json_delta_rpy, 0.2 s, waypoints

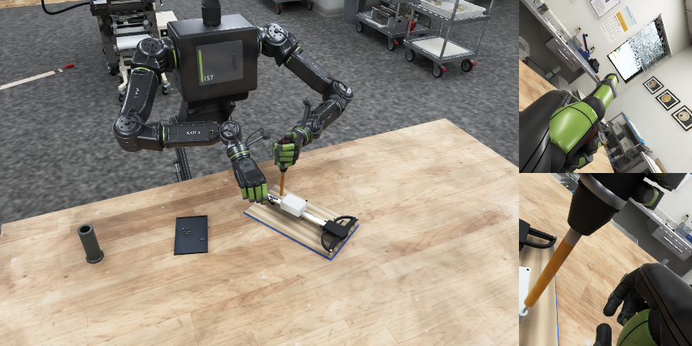R 578 -45 91, 29 5 -96, 95 5 29, 2, tips 18 34 106, 18 60 108, 7 44 74, -10 40 66, -21 39 59. L 556 -23 268, 0 -99 11, -100 -1 -9, 0, tips 66 -95 79, 21 -39 75, 5 -32 67, -11 -31 66, -29 -45 75. Base. Camera 1402 -387 907, -73 30 -62, 38 93 1

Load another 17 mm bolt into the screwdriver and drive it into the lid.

{"right": {"position": {"x": 0.0, "y": 0.2, "z": 0.0}, "grip": 0.01, "thumb": {"thumb_x": -0.2, "thumb_y": 0.8, "thumb_z": 0.0}, "index": {"index_x": -0.1, "index_y": -0.3, "index_z": -0.2}, "middle": {"middle_x": -0.3, "middle_y": -0.6, "middle_z": -0.2}, "ring": {"ring_x": 0.0, "ring_y": 0.1, "ring_z": -0.1}, "little": {"little_x": -0.1, "little_y": 0.0, "little_z": -0.3}}, "left": {"position": {"x": 0.1, "y": 0.3, "z": 0.1}, "rotation": {"roll": 0.3, "pitch": 0.0, "yaw": 0.0}, "thumb": {"thumb_x": -2.1, "thumb_y": -1.2, "thumb_z": 1.2}, "index": {"index_x": 1.0, "index_y": -1.0, "index_z": -2.8}, "middle": {"middle_x": 0.0, "middle_y": -2.2, "middle_z": -4.7}, "ring": {"ring_x": 0.0, "ring_y": -1.3, "ring_z": -3.7}, "little": {"little_x": -0.1, "little_y": -0.4, "little_z": -1.4}}, "base": {"forward": -0.1, "left": -0.2, "turn_left": 0.0}}
